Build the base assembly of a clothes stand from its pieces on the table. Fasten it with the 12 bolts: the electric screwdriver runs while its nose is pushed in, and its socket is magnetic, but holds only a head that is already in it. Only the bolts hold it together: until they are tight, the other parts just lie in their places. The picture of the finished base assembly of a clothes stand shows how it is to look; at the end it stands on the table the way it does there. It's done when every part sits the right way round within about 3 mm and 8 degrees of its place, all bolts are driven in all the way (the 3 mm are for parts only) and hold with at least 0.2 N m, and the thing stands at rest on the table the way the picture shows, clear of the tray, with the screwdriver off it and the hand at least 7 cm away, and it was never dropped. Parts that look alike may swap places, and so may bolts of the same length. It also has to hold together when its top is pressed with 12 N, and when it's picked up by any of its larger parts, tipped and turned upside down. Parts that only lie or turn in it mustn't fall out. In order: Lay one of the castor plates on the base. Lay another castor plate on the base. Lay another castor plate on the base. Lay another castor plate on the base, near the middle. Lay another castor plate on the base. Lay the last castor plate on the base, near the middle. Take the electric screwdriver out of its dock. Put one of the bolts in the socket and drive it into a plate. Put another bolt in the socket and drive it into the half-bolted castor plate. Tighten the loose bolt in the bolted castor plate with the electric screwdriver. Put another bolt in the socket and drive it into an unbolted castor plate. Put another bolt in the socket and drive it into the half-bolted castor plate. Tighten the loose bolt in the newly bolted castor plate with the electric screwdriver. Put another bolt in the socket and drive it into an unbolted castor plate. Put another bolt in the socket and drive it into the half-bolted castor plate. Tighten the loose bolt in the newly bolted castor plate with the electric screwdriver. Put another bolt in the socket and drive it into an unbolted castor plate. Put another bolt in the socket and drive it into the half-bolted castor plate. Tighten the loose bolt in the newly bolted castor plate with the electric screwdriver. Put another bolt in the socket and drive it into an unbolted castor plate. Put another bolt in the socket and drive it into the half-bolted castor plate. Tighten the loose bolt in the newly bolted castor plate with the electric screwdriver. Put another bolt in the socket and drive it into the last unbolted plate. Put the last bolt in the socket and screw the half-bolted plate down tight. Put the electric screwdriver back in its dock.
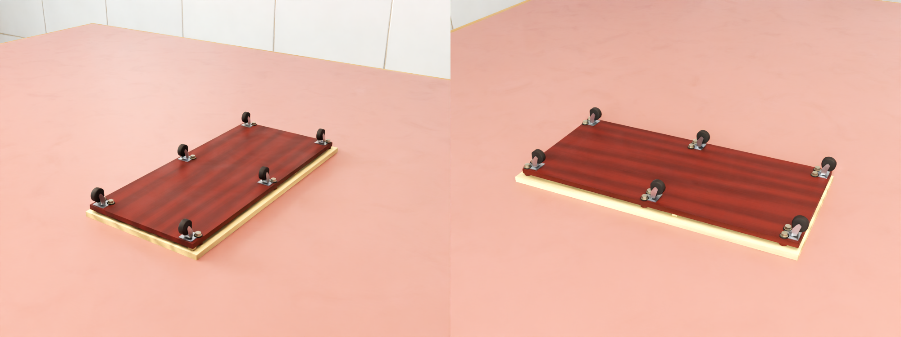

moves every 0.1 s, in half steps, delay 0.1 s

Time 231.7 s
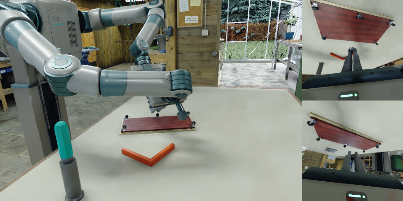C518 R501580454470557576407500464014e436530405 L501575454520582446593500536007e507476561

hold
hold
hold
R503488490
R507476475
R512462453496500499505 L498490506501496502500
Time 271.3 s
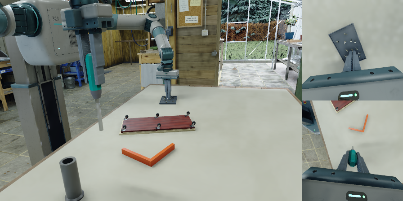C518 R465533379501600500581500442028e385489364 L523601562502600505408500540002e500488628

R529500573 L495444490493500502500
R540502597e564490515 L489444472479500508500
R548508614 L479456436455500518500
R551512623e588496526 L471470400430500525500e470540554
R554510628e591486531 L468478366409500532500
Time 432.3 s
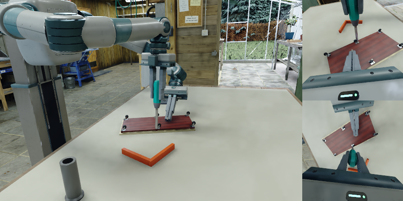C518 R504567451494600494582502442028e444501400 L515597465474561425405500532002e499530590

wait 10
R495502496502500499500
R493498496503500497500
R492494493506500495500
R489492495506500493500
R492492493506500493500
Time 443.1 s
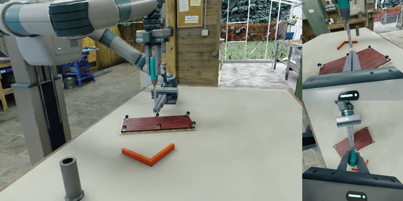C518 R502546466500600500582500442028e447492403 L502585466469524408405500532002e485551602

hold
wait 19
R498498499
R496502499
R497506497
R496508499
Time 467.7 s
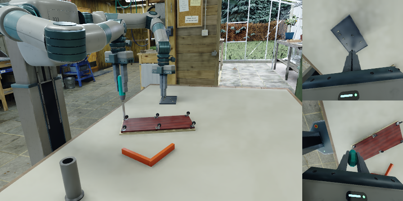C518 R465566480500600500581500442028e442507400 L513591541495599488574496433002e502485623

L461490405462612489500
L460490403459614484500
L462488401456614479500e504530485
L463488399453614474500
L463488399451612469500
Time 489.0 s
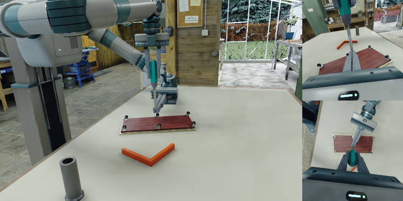C518 R502549466500600501599499512028e446490401 L502586466469525408405500532002e486551602

R497498503500420500500
R495498503500512500500 L498498501
R496496499500590500500
R497496497500632500500
R501496496500646500500
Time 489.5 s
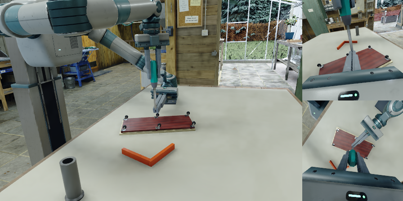C518 R502549466500600500599500510028e447490402 L502585466469525408405500532001e486551602

R502496499500652500500
R502496501500654500500
R497496503498654499500e505498506
R496496501498654499500
R494496498499648498500
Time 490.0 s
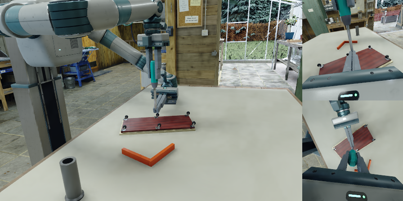C518 R502549466500600500560500420028e447491402 L502585466469525408405500532001e486551602

R495496496500580500500
R499496498500488500500
R500496500500410500500
R499496502498372499500
R499496504498392499500
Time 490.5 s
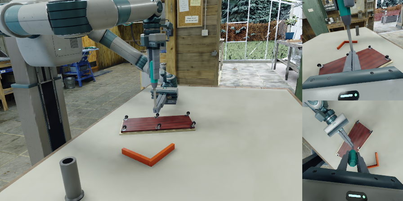C518 R502549465500600500561500421028e447491402 L502585466469525408405500532001e486551602

R498496501498432499500
hold
hold
hold
hold
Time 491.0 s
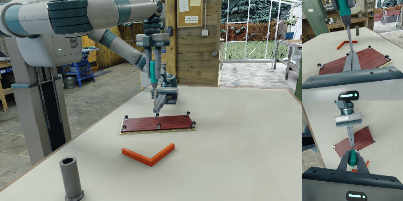C518 R502549466500600500581500442028e447490402 L502585466469525408405500532001e486551602

hold
hold
hold
hold
hold
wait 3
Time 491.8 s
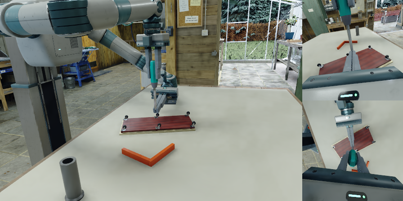C518 R502549466500600500581500442028e447490402 L502585466469525408405500532001e486551602

hold
hold
hold
hold
hold
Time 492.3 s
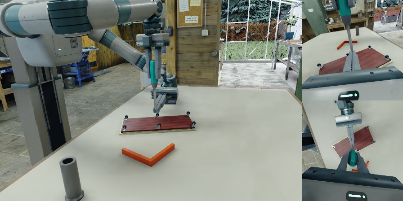C518 R502549466500600500581500442028e447490402 L502585466469525408405500532001e486551602

hold
hold
hold
hold
hold
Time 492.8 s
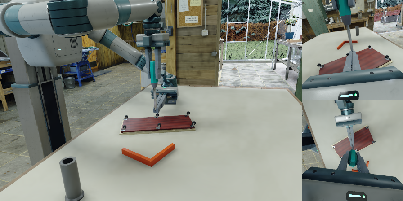C518 R502549466500600500581500442028e447490402 L502585466469525408405500532001e486551602

hold
hold
R498496501
hold
R497494503
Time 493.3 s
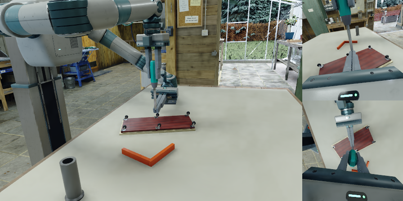C518 R502549466500600500581500442028e447490402 L502585466469525408405500532001e486551602

hold
hold
hold
hold
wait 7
L498500499500500500515
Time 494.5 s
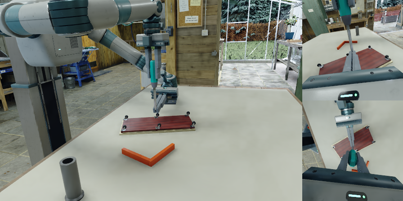C518 R502549466500600499581499442028e447490402 L502585466469525408405500532002e486551602

L498500499500500500513
hold
hold
L498496501
R496496499 L501494511
R496494499 L506490523
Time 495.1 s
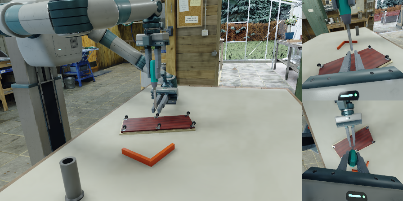C518 R502549466500600499581499442028e447490402 L502586466469525408405500532015e485551602

L509488532
R498492499 L509486534
L505490526
hold
hold
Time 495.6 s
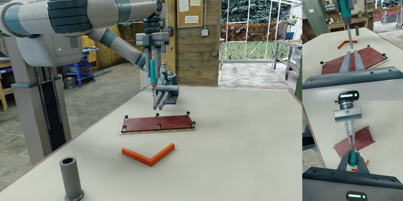C518 R502548466500600499581499442028e447490402 L504584472469525408405500532015e485550607

hold
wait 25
L499496502
L504496516503500497500
L511494534510500493504
L519502562531502480500
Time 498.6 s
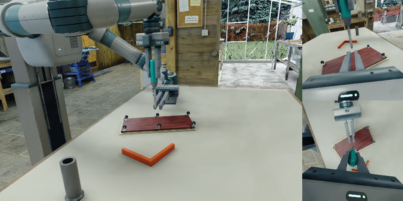C518 R502549466500600499581499442028e447490402 L505584474469527409405500532019e486549609

L527510587554506466504
R482498505 L532518611573512450500
R461500512 L539520630583518439504
R429506521 L541516643583532430500
R400510529 L546510649580546425503
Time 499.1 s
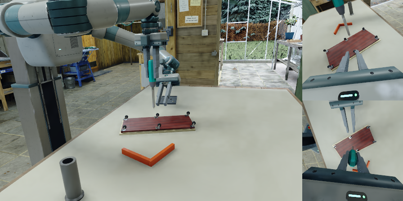C518 R498549467501600499581499442028e446490401 L510587494477570433411514544027e499519617

R379514537 L546506649571562427500e536374490
R368514538e480514477 L544504642560578430503
R367514540501500502500 L540502633549594439500
R372516540 L537500623540604447500
R395526532 L533498614533612458500
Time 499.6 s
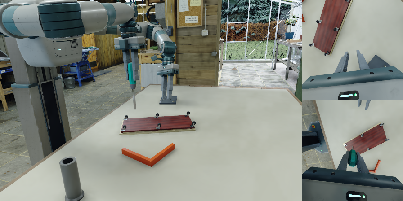C518 R474552475501600499581499442028e442493397 L519588521494596472455522587033e503499619

R427536520 L530498603527616464505
R460538509 L526498595523620471500e496470520
R482534503e494524498 L524498588519622476500
R492526500 L521498583516622480500
R496520501 L521496579513622483504
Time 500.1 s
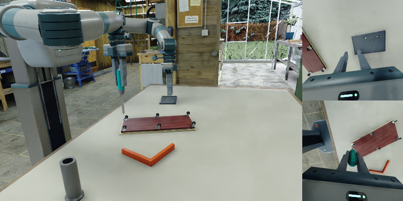C518 R465559477500600500581500442028e441498397 L525588540500599489536510593038e502492624

R496518501 L517498572510618486500
R498512501 L516500565509612490500
R499510502 L513510548509588492500
R500510500 L507528531506558495500
R498508499 L501536517503530497500
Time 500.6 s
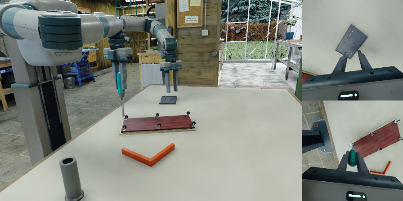C518 R465562477500600500581500442028e441500397 L528589551502600494585502552042e499490629

R498508499 L498536508
R498506501 L497528503
R499506504 L496524501
R499504502 L496516499
hold
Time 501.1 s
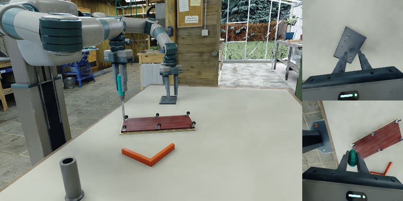C518 R465564478500600500581500442028e441502397 L528596552502600495589501545042e499494629

R498502499
R498502499
hold
R498500499
hold
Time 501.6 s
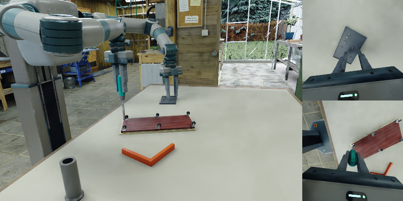C518 R465565478500600500581500442028e441502397 L528596552502600495589501545042e499494629

hold
hold
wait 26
L498498501500500500472
L497504503
R498498499 L496510505500502500482
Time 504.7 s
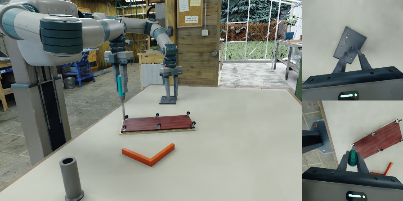C518 R465565478500600500581500442028e441502397 L528596552502600495589501545014e499494629

L496514505
R498500499 L497514503
R498502499 L498514501
R498504499 L496514499
R498504501 L498512499
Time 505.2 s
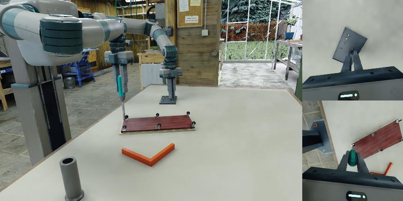C518 R465565478500600500581500442028e441502397 L527599553502600495590501544009e499496629

R499504502 L498510499
R498504501 L500506500
R496502501 L499506502
R494502498 L498504501
R495502496 L498504499500500500503
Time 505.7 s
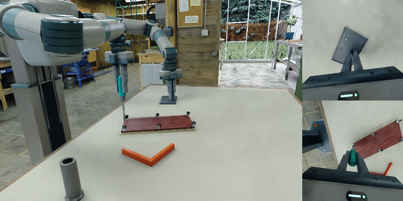C518 R466566478500600499581500442028e441502398 L527601553502600495590501544009e499497628

R499502496 L498502499500500500503
L498500499500500500495
R501502498
R500500500
R498500499
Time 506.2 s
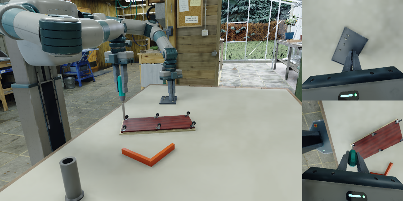C518 R466566478500600500581500442028e441503397 L527602553502600495590501544004e499497628

R496500499
hold
L498500499500500500495
hold
hold
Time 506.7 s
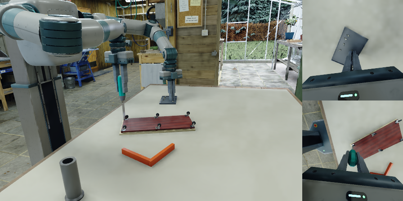C518 R466565478500600500581500442028e441502397 L527602553502600495590501544002e499497628

hold
hold
hold
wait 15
R496502499
hold
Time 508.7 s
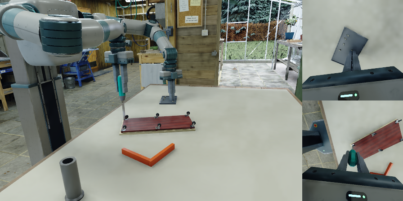C518 R466565478500600500581500442028e441502397 L527602553502600495590501544002e499497628

R494504498
R495504496
hold
R499504496
hold
R500502500
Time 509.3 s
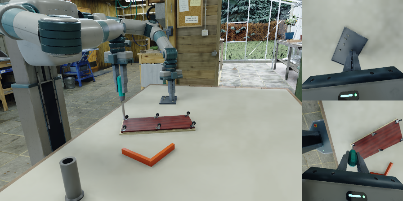C518 R465566477500600500581500442028e440503397 L527602553502600495590501544002e499497628

R497502503
R495502503
R494500500
R495500496
R497502495
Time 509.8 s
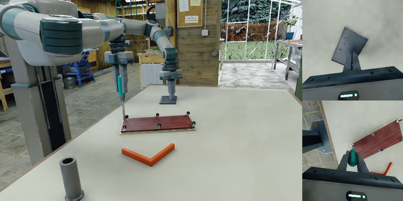C518 R465566478500600499581500442028e441503397 L527602553502600495590501544002e499497628

R499502496
R502502499
R504502501
R501500502
hold
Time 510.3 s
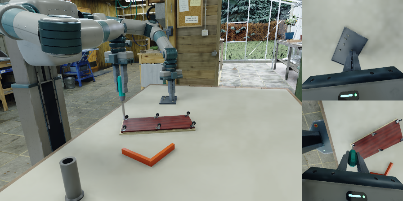C518 R466566477499600500581501442028e441503397 L527602553502600495590501544002e499497628

hold
R500500500
hold
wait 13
R498500499 L496494499
R497500497 L498476501
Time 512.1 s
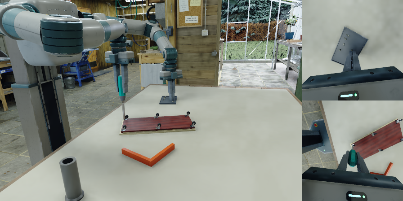C518 R466566478499600499581501442028e441503398 L527602553502600495590501544002e499497628

R495500496 L495456496500496500500
R494502498 L492438485496486501500
R496504499 L480436463490468507500
R496506499 L464450431481442515500
R498508499 L449466404472416523500e506510487
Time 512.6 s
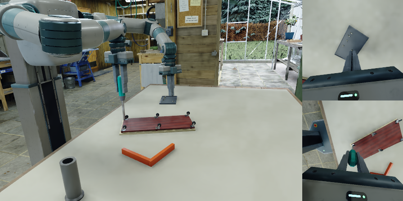C518 R465566477500600500581500442028e441503397 L525592549500600490582505556002e499494630

R498508499 L439478380468398532500
L434482370465390540500
L431484365467388549500
L431486365469388556500
R499504502498500501500 L430486363472390561500e506548466
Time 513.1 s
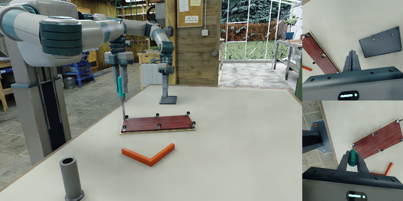C518 R465566477500600500581500442028e441503397 L513589525490594466520535591002e500500626

R503504505497500503500 L432486363475394566500
R507504506494500507500 L430486363477396572500
R508506509493500508500 L429488367478400577500e502560459
R508506509493500508500 L430486369480404584500
R506506508494500507500 L433484374483410587500
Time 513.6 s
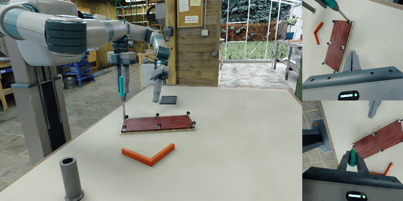C518 R467566479495600496581502442028e444502401 L500587498480579442441538571002e501510618

R503506505 L437484380485418587500
R501506502 L446492393488432578500
L457506410491450560500e495554453
L470524431495468538500
R498506499 L478538446
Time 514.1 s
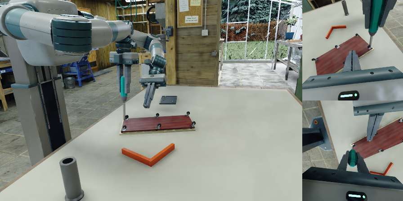C518 R468567479493600494581502442028e446502403 L490587478475563427406503535002e500521609

L483544460
R500506500 L489540474
R500506500500500500500 L494532486
L498526493
L499520496
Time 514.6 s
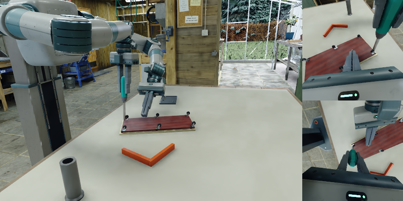C518 R468567479493600494581503442028e446503403 L488594473475562426405500532002e499527604

R498506499 L501514498
L501510498
L498508499
L498508499
R498506499 L498510499
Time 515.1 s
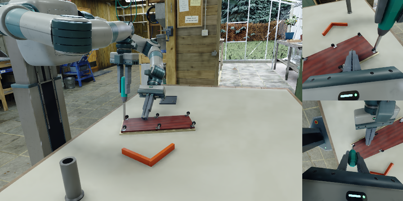C518 R468567479493600494581503442028e446503403 L489597472475562426405500532002e499529603

L498510499
L498510499500500500500
hold
R498506499
hold
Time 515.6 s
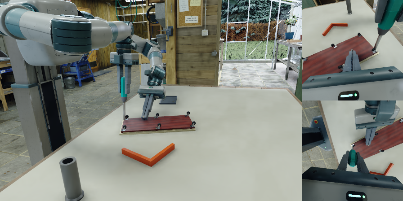C518 R468567479493600494581503442028e446503403 L489597472474561425405500532002e498530603

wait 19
R498504499
R495500496503500497500
R493496496504500495500
R492492493506500493500
R490490493506500493500
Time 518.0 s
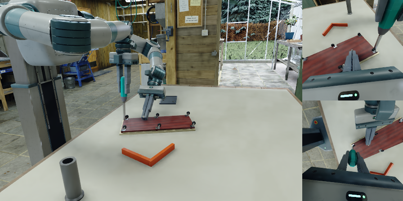C518 R467567479494600495581502442028e445503402 L489597472474561425405500532002e498530603

R490490493506500493500
R492488493506500493500
R491486495504500493500
R492486500504500495500
R492492506
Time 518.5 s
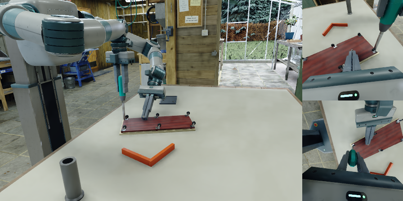C518 R466565478499600499581500442028e441502398 L489597472474561425405500532002e498530603

R497494512
R499498516
R502498515
R501500511
R498502506
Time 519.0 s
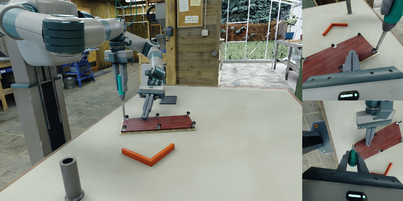C518 R465565480500600500581500442028e443503399 L489597472474561425405500532002e498530603

R497504503
hold
R496502501
R496504499
R497504495
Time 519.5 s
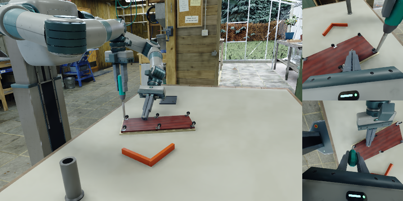C518 R465565481500600500581500442028e443503400 L489597472474561425405500532002e498530603

R499506496
hold
R501504498
R499504502
R498506501
